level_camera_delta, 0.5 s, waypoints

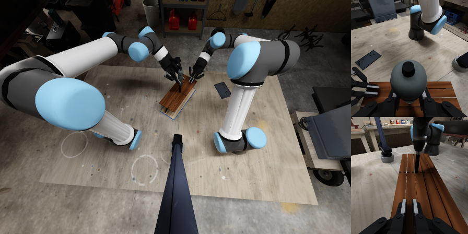R 122 693 576, -49 49 -72, -83 0 56, 10. L 24 576 486, 61 68 -41, -56 1 -83, 31. Camera 839, 0 93 37, 100 0 0

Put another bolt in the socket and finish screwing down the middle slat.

R500503500500500500500 L500496499500500500479
